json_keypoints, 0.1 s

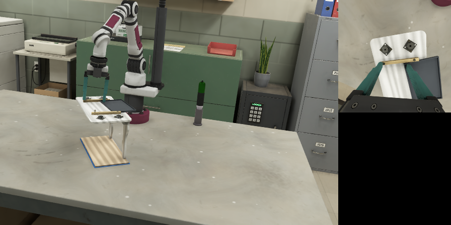R 386 -66 210, 2 -8 -100, -35 94 -8, 69. Camera 1778 473 669, -94 -15 -32, -19 98 9
{"arm": {"points": [384.1, -56.5, 330.0, 401.6, -107.3, 214.0, 371.0, -24.5, 206.9]}}

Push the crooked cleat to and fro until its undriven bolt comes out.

{"arm": {"points": [384.8, -56.1, 329.6, 400.4, -102.3, 213.2, 375.0, -28.8, 206.8]}}
